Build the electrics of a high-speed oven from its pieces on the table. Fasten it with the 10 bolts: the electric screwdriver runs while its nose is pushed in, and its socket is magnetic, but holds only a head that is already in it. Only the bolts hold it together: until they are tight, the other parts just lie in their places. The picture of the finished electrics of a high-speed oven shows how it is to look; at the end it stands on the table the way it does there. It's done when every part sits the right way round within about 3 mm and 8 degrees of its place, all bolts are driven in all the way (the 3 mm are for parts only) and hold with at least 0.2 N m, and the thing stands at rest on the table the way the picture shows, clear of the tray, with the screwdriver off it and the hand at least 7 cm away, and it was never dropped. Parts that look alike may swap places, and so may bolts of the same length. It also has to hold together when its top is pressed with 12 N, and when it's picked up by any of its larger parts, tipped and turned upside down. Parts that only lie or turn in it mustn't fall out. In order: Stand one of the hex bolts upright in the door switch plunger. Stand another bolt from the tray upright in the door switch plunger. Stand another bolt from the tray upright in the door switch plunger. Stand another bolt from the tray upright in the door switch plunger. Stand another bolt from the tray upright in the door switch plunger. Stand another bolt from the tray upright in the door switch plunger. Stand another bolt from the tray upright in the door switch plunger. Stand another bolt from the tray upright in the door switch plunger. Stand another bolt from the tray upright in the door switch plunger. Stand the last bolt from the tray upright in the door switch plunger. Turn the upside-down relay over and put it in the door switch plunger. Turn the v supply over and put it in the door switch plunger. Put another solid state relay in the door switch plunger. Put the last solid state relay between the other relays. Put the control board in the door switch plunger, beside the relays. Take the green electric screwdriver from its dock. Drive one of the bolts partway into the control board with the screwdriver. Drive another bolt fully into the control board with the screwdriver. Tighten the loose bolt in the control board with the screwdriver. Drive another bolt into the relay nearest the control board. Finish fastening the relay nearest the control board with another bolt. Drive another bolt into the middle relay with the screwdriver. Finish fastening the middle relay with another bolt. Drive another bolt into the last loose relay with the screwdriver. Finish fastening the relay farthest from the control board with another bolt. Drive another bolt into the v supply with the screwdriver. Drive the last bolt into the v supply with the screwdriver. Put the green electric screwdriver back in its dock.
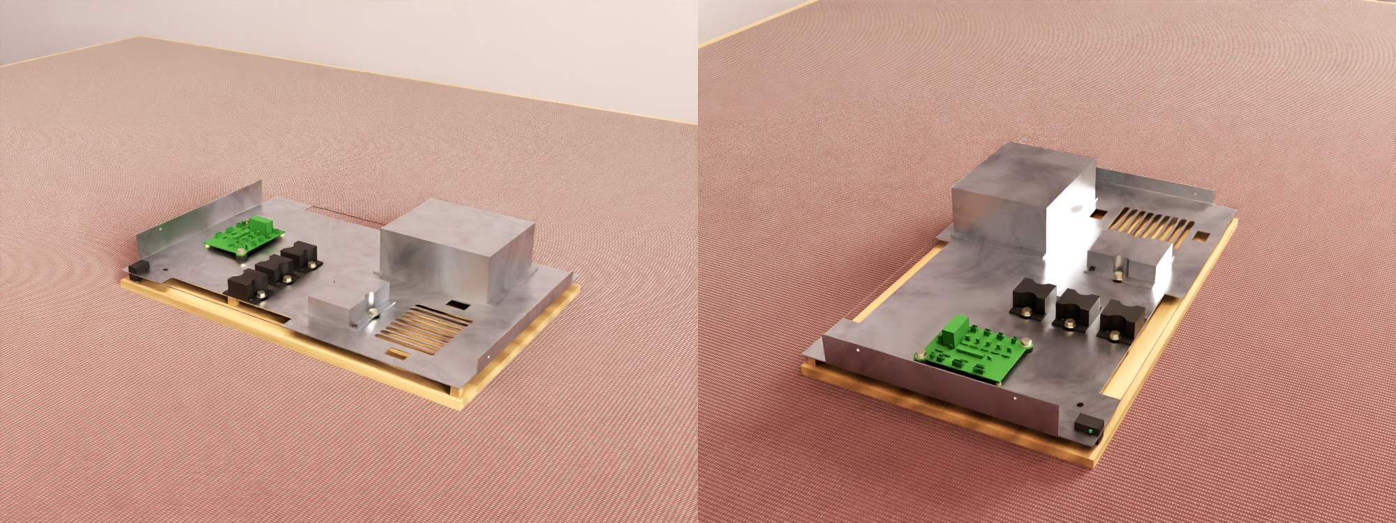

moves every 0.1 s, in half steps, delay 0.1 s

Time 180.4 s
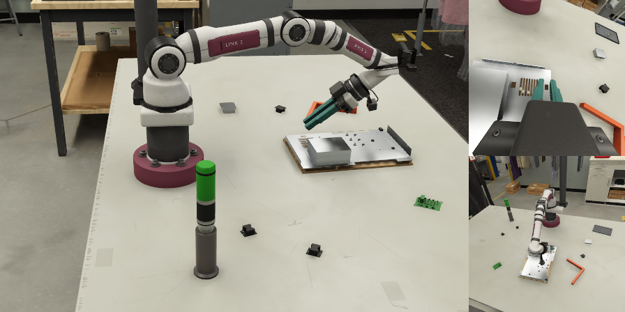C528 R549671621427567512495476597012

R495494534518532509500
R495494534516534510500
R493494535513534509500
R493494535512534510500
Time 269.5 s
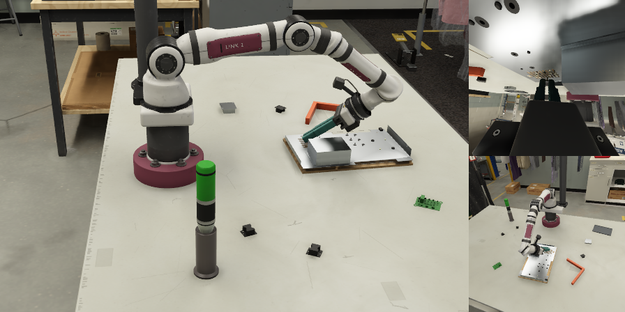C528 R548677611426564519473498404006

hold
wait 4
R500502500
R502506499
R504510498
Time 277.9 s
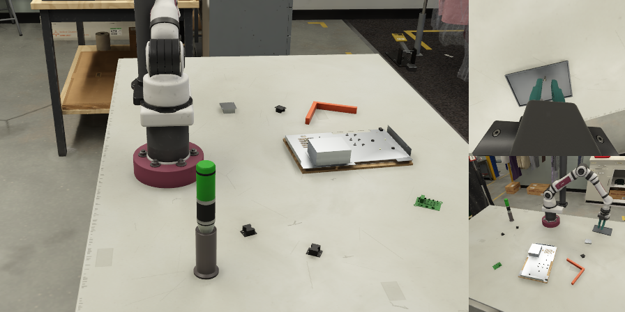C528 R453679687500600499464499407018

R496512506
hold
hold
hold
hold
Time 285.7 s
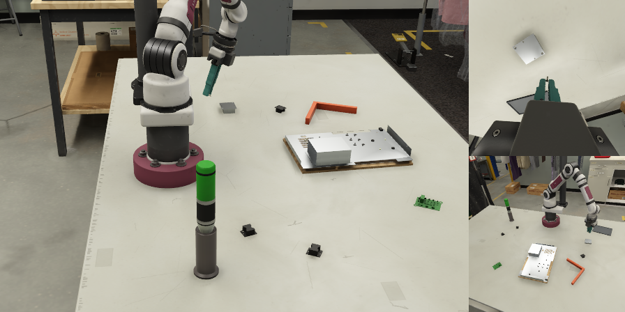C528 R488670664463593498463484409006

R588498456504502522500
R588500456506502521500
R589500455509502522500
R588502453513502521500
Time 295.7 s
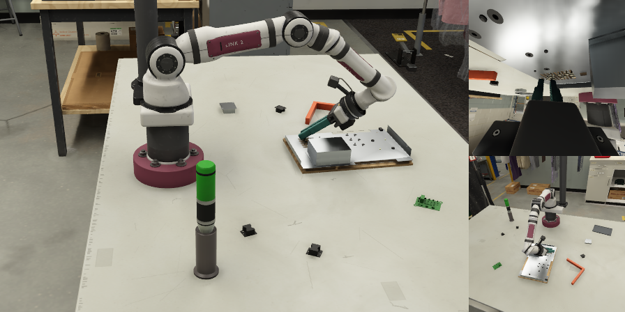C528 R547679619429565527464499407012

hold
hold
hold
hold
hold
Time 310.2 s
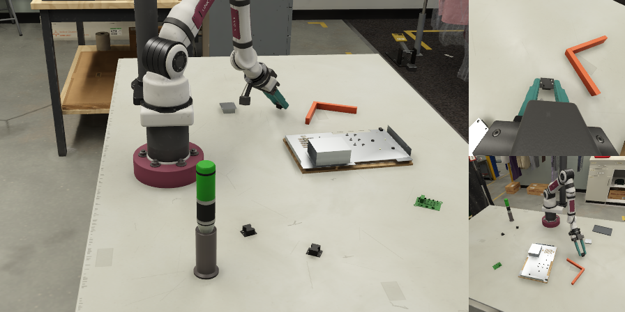C528 R537677671545576547567507426029

R497490495497522526500
R496494493497522526500
R496496491497522526500
R496496491497522526500
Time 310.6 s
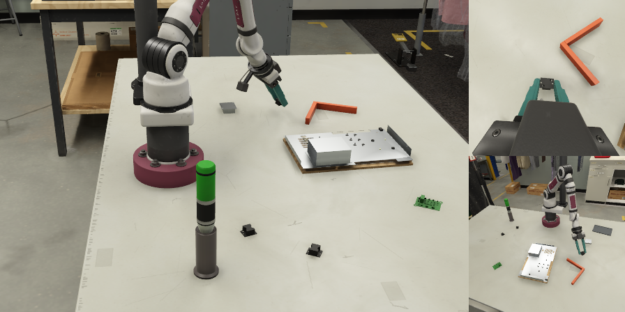C528 R537676669538584540553516417029

R496496491498522528500
R496498491498522528500
R496500488497522526500
R495500489497520526500
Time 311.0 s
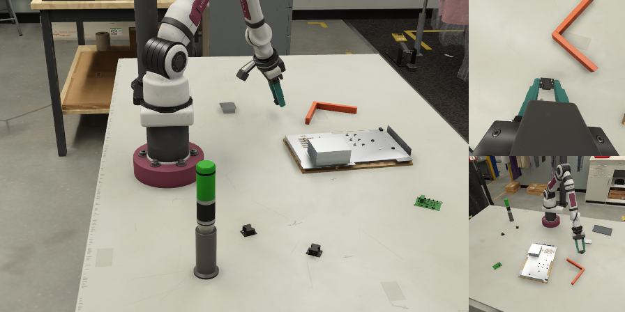C528 R535675667524591532532524408029

R496500491498520528500
R496500493500520527500
R495500494500520527500
R496500491498522528500
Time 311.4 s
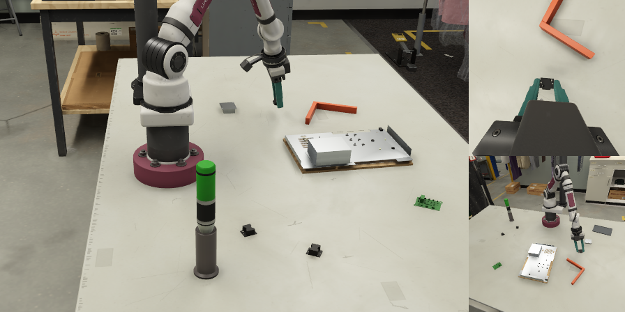C528 R534675665512595529515527405029

R496500491498522528500
R498500492500520527500
R498500492500520527500
R496500493500518527500
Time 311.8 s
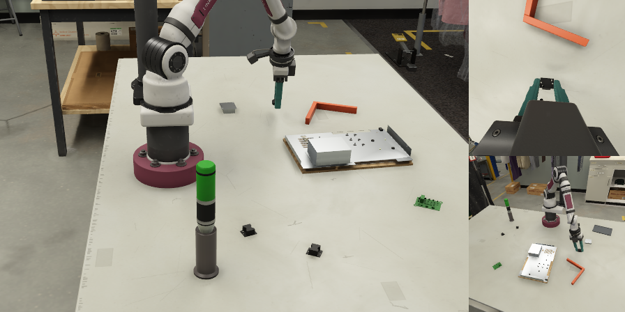C528 R534675663496596528493528404029

R498500492501518529500
R496502491501520529500
R496502491501520529500
R496502493501518529500
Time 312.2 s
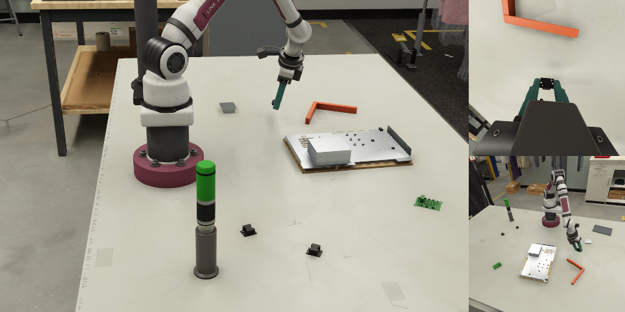C528 R533675661478593530471524407029

R497502495501518529500
R497504495501518529500
R497504495501518529500
R497504495501518529500
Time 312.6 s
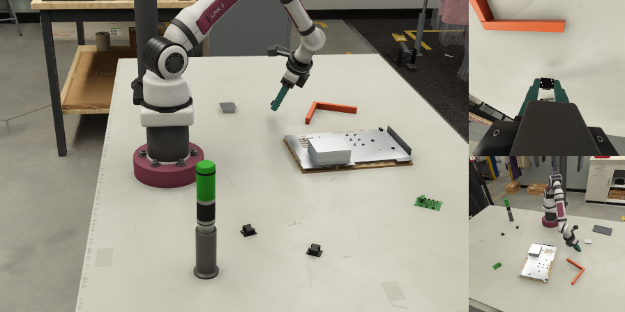C528 R532676660465587534457517411029

R497506495502518530500
R498506496502518530500
R498508496503516528500
R501512497503514523500
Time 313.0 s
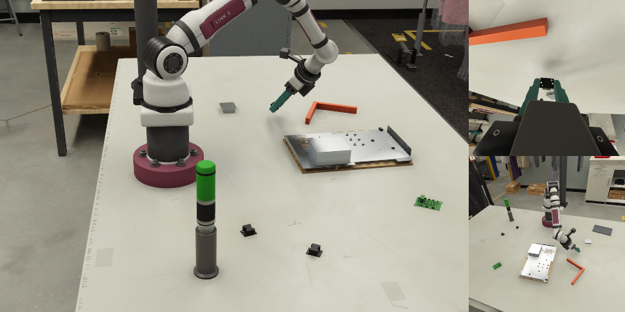C528 R532677659451577540443506418029

R500514500501510520500
R500512500501506511500
R500510500500502504500
hold
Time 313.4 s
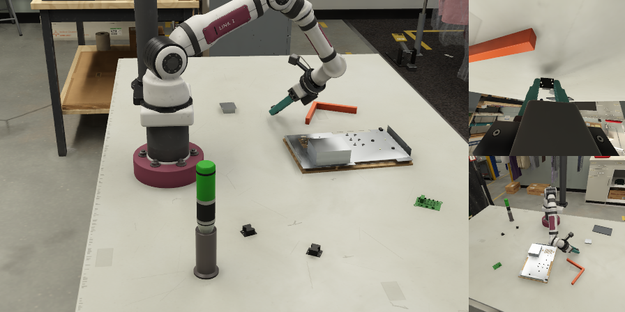C528 R532679659445570545437500422029

R500502500500500500500
R500500500
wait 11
R500502500
R500504500
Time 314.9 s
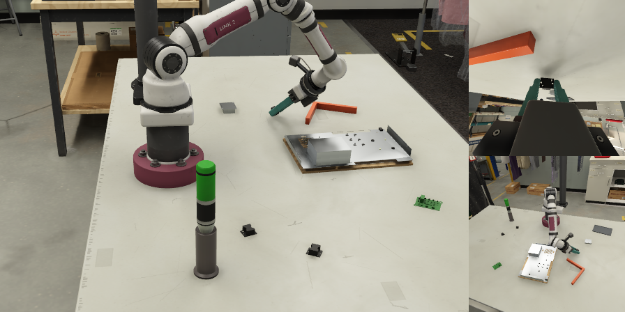C528 R532680659445570545437500422029

R500508500
R501508502500498500500
R501508502
R500506500
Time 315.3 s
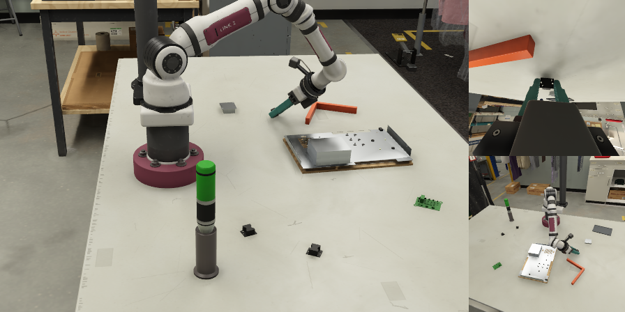C528 R532682659444570544438500421029

R500506500
hold
R500502500
hold
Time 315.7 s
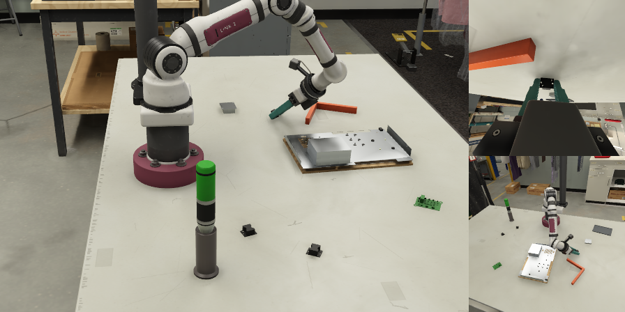C528 R532682659444570544438500422029

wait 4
R499502498500500500514
R499502498500500500511
hold
hold
hold
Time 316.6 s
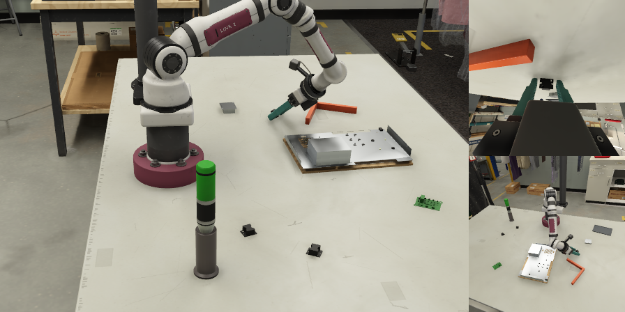C528 R532682659444570544438500422040

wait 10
R500500500496500497500
R500498500491500496500
R500496500484498490500
R500494500475496486500
R498494501471496483500
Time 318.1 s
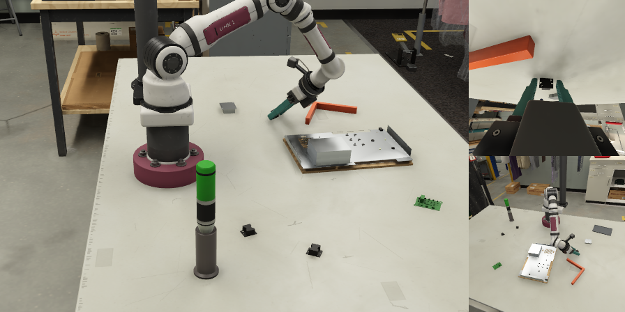C528 R531682659448578534439494421040

R499494503470496481500
R499494503471496479500
R498492501470496477500
R496492502472496476500
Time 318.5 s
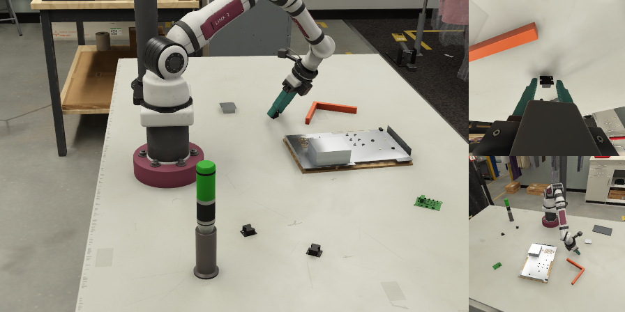C528 R531681659459590517440487421040

R497494504472496476500
R497496504474496475500
R499494503476496474500
R496496502476496474500
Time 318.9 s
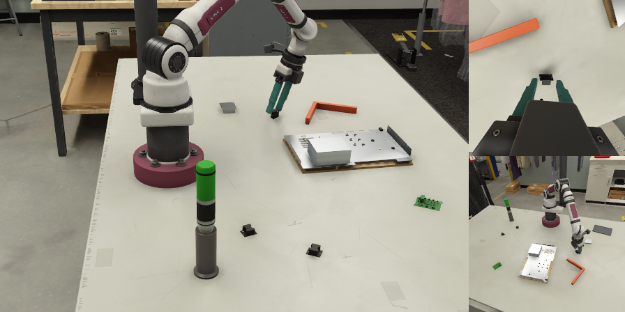C528 R530679660477597497439483423040

R496496502476496474500
R497496504477496471500
R496496504479496471500
R495496503480496470500
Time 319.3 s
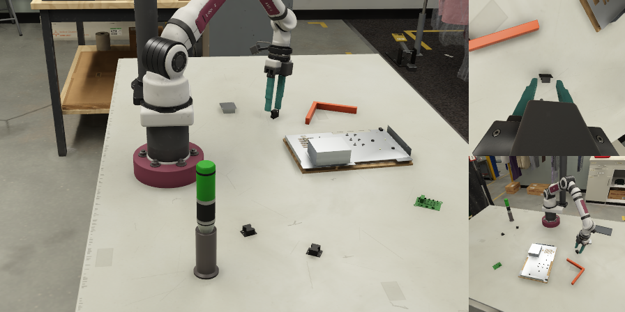C528 R530678660497598479437482424040

R495496503482496469500
R495496503482496469500
R496496502482496469500
R496496502484496468500
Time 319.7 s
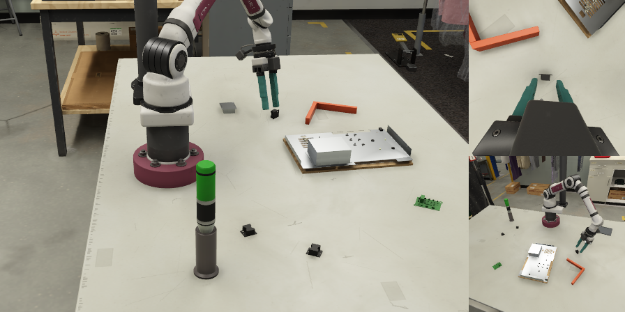C528 R529678661521592466436486424040

R496496504486496467500
R496498504486496467500
R496500504487496466500
R497500504492496470500
